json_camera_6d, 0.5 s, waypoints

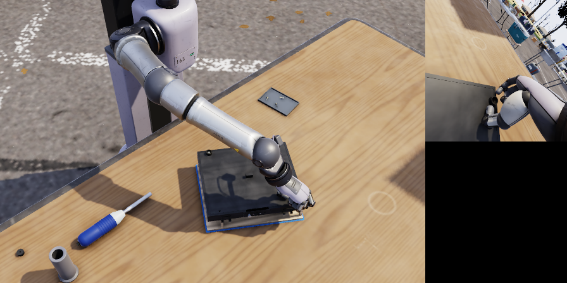R 207 156 1126, -1 57 82, 88 40 -27, 18, tips 14 18 91, 14 61 92, 5 36 62, -8 34 55. Base. Camera 1788, 1 -64 -77
{"arm": {"position": [0.207, 0.156, 1.126], "rotation": [0.484, -0.716, 0.503, 0.875, 0.405, -0.265], "gripper": 0.018, "thumb": [0.014, 0.018, 0.091], "index": [0.014, 0.061, 0.092], "middle": [0.005, 0.036, 0.062], "ring": [-0.008, 0.034, 0.055]}, "base": [0.000, 0.000, 0.000]}

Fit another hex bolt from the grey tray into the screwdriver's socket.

{"arm": {"position": [0.207, 0.142, 1.111], "rotation": [0.484, -0.716, 0.503, 0.875, 0.405, -0.265], "gripper": 0.018, "thumb": [0.014, 0.018, 0.091], "index": [0.014, 0.061, 0.092], "middle": [0.005, 0.036, 0.062], "ring": [-0.008, 0.034, 0.055]}, "base": [0.000, 0.000, 0.000]}
